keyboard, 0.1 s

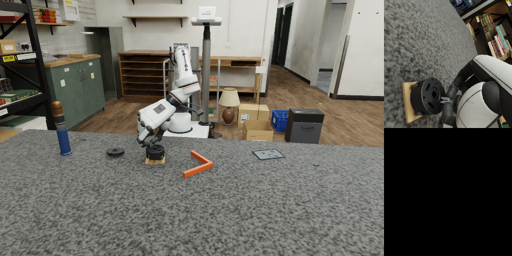R -175 432 910, -34 92 20, -66 -8 -75, 0, tips 24 52 153, 26 80 156, 9 64 89, -14 61 79, -31 60 72. Base. Camera 487, 0 36 93, 100 -1 0

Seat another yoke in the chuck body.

> d1 w1
